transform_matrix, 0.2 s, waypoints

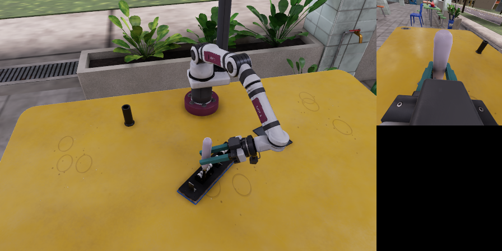R 472 -97 162, -21 -91 -37, -98 22 3, 29. Camera 1053 -237 860, -73 11 -68, 18 98 -2
matrix: -0.055 -0.976 -0.211 0.472 -0.366 0.216 -0.905 -0.097 0.929 0.028 -0.369 0.162; gripper: 0.029

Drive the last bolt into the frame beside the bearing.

matrix: -0.060 -0.976 -0.208 0.472 -0.366 0.215 -0.906 -0.096 0.929 0.022 -0.370 0.163; gripper: 0.000
